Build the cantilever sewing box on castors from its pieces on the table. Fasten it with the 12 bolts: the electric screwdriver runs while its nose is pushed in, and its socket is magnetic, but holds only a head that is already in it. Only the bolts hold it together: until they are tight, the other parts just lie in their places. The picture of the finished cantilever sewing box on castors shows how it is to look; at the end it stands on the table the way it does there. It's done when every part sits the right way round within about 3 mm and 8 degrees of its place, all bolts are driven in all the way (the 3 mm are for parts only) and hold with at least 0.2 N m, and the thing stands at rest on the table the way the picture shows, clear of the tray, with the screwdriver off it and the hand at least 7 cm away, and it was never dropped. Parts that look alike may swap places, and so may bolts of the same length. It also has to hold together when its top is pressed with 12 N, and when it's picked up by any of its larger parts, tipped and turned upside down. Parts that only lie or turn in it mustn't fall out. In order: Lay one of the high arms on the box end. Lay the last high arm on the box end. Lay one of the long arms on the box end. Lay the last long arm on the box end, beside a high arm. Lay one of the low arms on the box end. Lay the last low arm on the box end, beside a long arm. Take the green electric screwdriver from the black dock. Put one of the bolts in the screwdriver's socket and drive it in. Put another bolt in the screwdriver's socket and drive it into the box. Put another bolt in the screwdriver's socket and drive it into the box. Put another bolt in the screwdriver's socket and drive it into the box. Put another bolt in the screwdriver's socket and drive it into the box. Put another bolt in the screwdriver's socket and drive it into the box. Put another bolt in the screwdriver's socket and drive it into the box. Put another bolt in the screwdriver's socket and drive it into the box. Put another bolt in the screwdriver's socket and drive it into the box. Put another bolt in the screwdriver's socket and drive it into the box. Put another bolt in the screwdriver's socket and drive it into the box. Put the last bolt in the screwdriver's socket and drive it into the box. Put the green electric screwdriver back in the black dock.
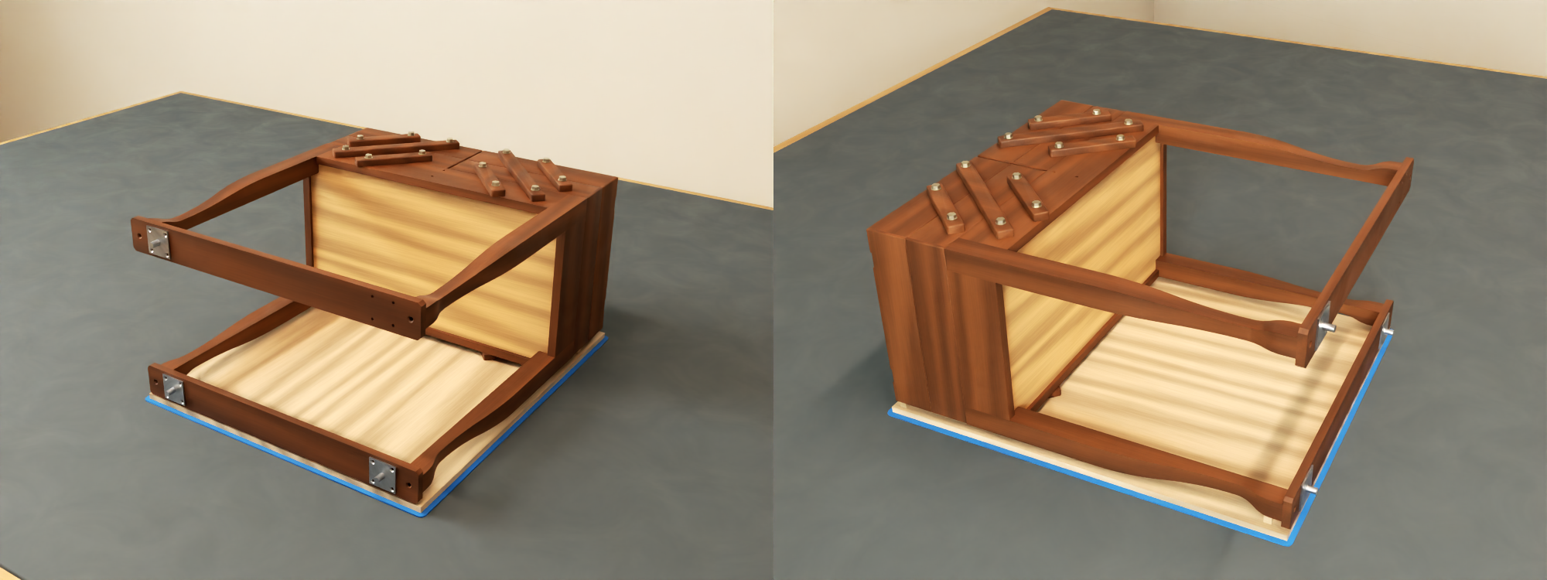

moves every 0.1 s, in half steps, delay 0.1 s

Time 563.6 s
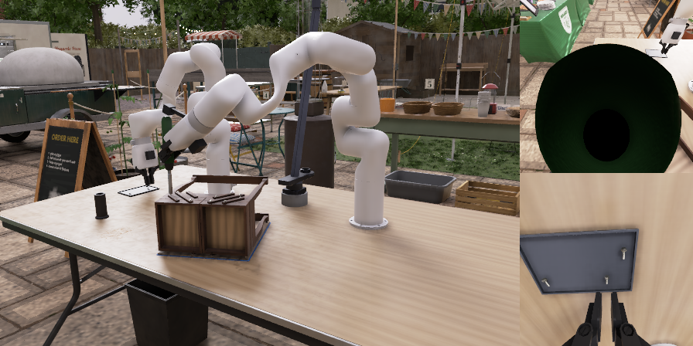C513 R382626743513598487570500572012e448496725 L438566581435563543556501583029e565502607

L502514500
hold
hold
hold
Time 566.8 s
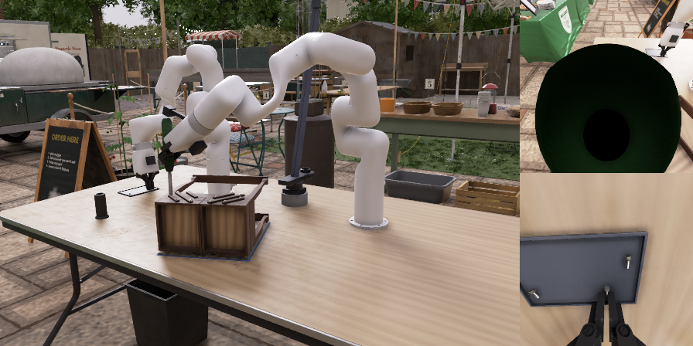C513 R382631743513598487569500572006e444497729 L438567581435563543556501583029e565502607

R492502508504500504500 L502514500
R492500508508502508500
R496502504515500515500
R498506502519500519500
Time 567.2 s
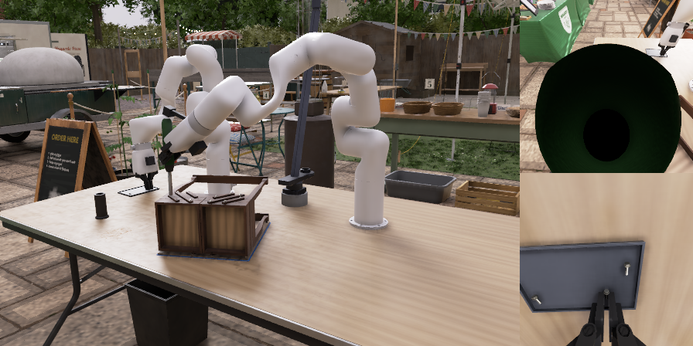C513 R381632745509599491570500572006e444497730 L438567581435563543556502583029e565502607

R500506500513500515500
R500504502506500506500
R498504504
R498504504500500500495 L500514500
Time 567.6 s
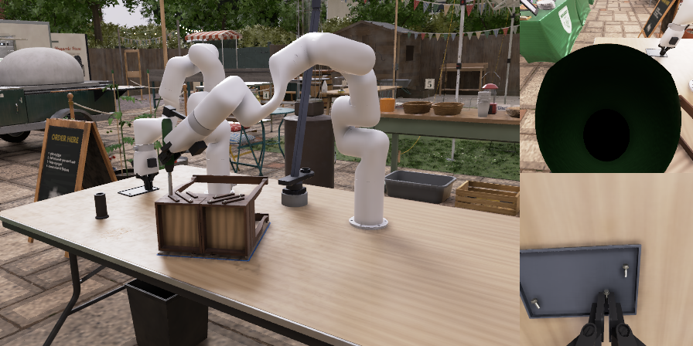C513 R381632745501600499569500572005e446496726 L438567581435563543556502583029e565502607

R496504504
R496504504
R498504504 L502512500
R498504504
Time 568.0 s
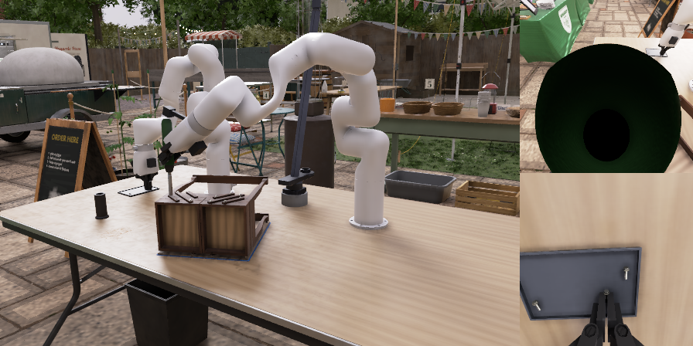C513 R380633745501600499569500572002e446497727 L438568581435563543556501583029e565503607

hold
L502514502
hold
hold
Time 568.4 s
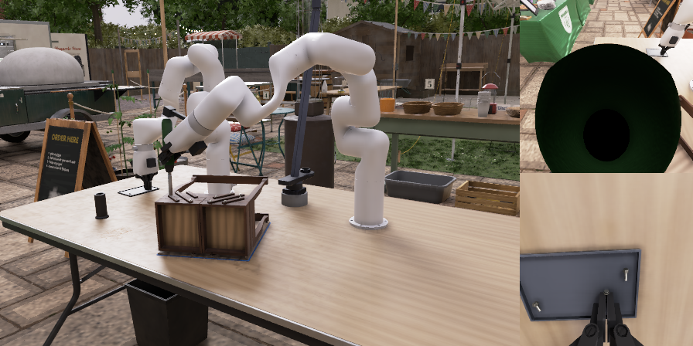C513 R380633745501600499569500572002e445497727 L438568581435563542556502583029e565502607

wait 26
R502496500 L502506500
R502486500 L502496500
R502468494498494498500 L502482502
R503452484496486494500 L500466504
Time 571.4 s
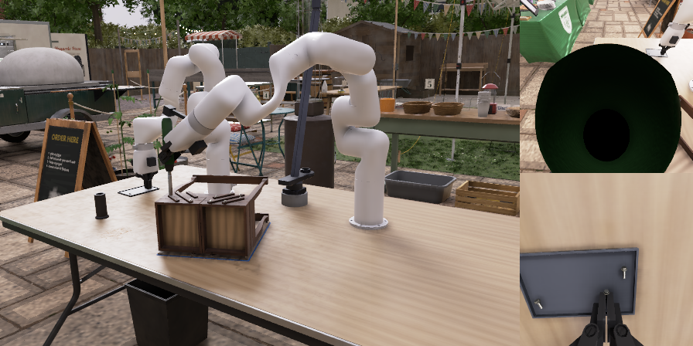C513 R380631746501600499569500572002e447496726 L438567581435563542556502583029e565502607

R508450462490472491500e539498450 L495452518500502498500
R518464439485454485500 L486452535500504500500
R525476419477438483500 L476472561500506500500
R526476405469426482500 L467476580500508500500
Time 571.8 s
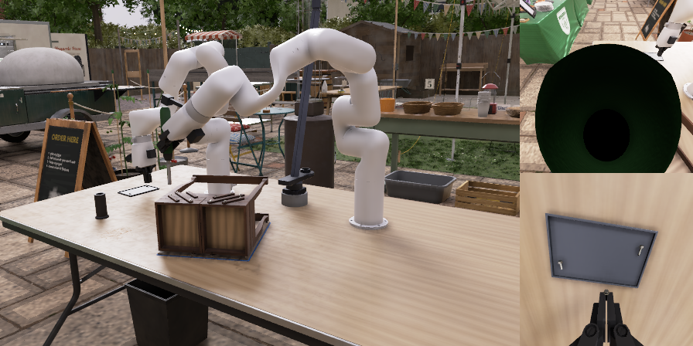C513 R382623739507600494554501584002e454496717 L437560585436563543557501582029e566502609

R528474397463422482500 L462472594500510500500
R530474394457420483500 L462476596500508500500
R532474394453422487500 L463478590500508500500
R532474394448424491500 L465478588500508502500
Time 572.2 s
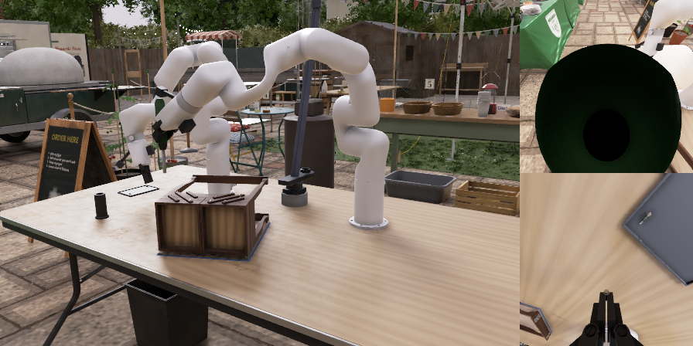C513 R388617716528593478498524597002e455496717 L429555605439563548562501578029e564502611

R530474392444426493500 L472486572500508500500
R530474396442428495500 L479498553
R528474395438432498500 L486510527500502500500
R528472393434436502500 L495516514
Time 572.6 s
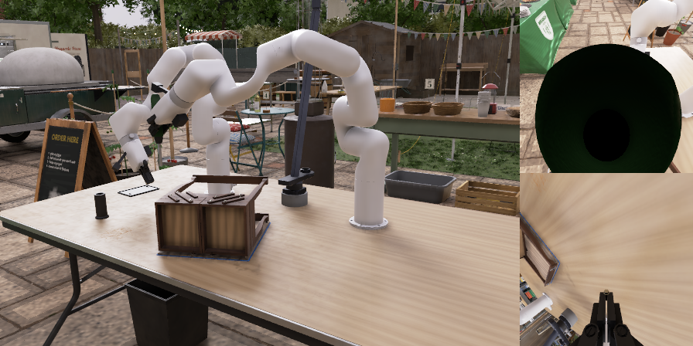C513 R394613698545583466458553574002e450496720 L423553618442564550566501575029e560503613

R530472392430440504500 L500514502
R530470390428442506500 L502510500
R530472392425448508500e441516523
R530474392423452510500
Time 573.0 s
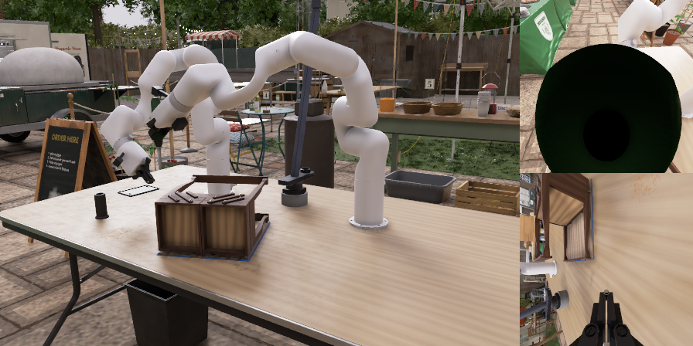C513 R400607673563562453434574510002e440498723 L423556619441563550566501575029e559503613

R528474393419456513500
R526472395419462515500
R526472397417468515500
R530472394413470515500e417548523
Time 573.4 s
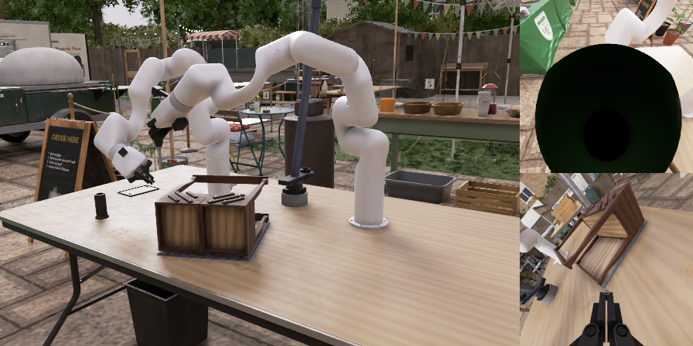C513 R405602654572543446432560457002e427502727 L423556619442564550566501575029e559503613

R528474401419478515500
R529474408427484516500
R533478422445492513500
R542482436465496508500
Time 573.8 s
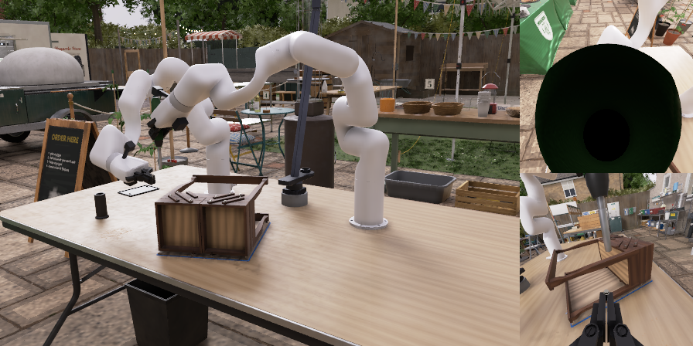C513 R411596631580516442440512421002e411513730 L423556619442564550566501575029e559503613

R543486452482500505500
R536490470
R521496485
R508498494500500500500
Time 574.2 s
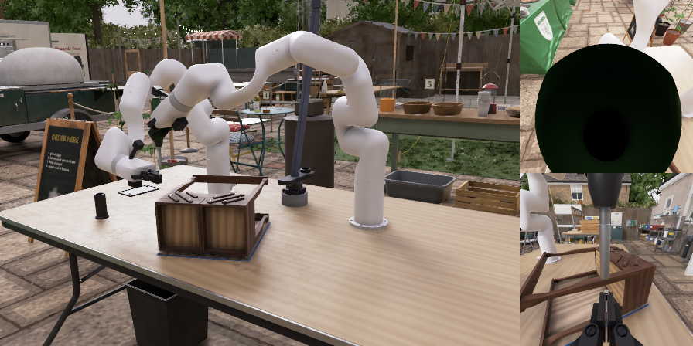C513 R419594622580512441440500420002e408515728 L423556619442564550566501575029e559503613

hold
L500498500
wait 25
L500502500
L498510498
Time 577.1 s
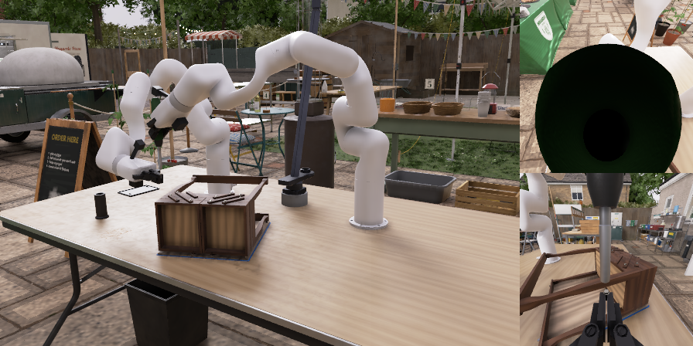C513 R420593621580512441440500420002e409514728 L423556619442564550566501575029e559503613

L498518498
L500518500
L500512500
L500508500
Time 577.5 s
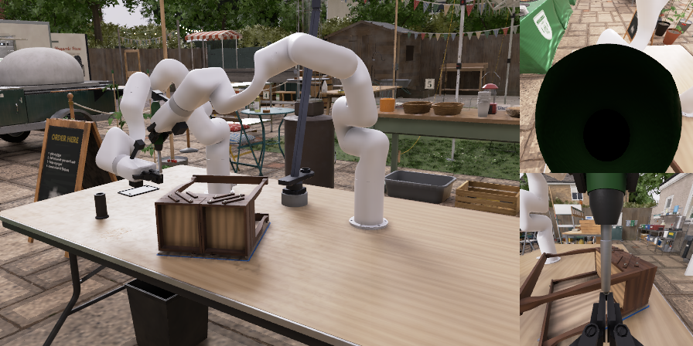C513 R420593621580512441441500420002e409514728 L423559619442564551566501575029e559504612

L500506498
hold
L502502500
hold
hold
L500502500
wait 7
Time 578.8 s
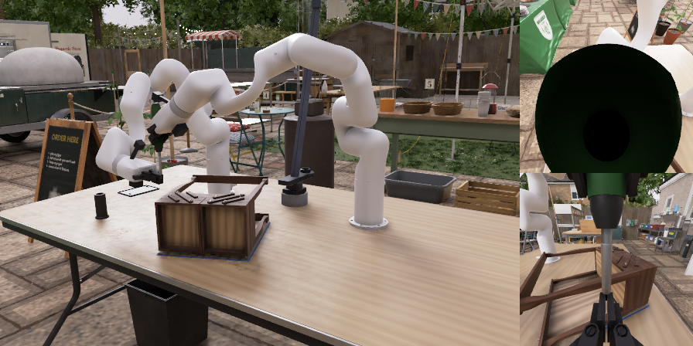C513 R420594621580512441440500420002e409514728 L423560619441563551566501575029e559504612

hold
L500504500
L500506500
L500510500
L500514502
L500514502
hold
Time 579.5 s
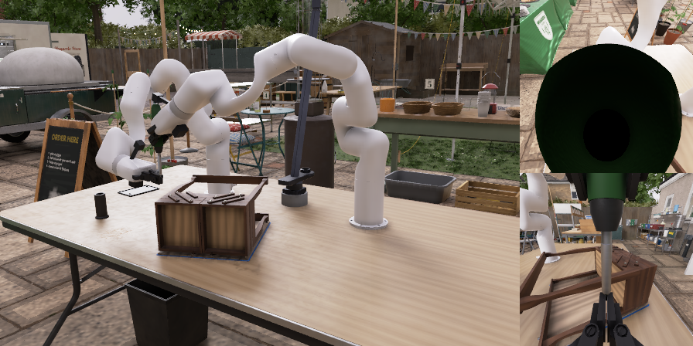C513 R420594621580512441440500420002e409514728 L422561619441563551566501575029e558504612

L500506502
L498498500
L498494500
L498496502
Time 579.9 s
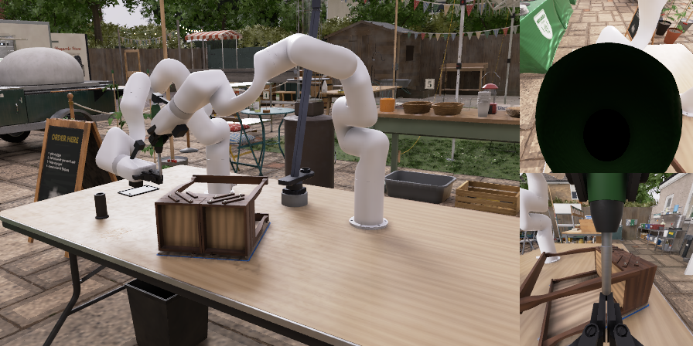C513 R420594621580512441440500420002e409514728 L422561619442564550566501575029e558504612

hold
L500498502
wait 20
R500500500500500500514
R500500500500500500507
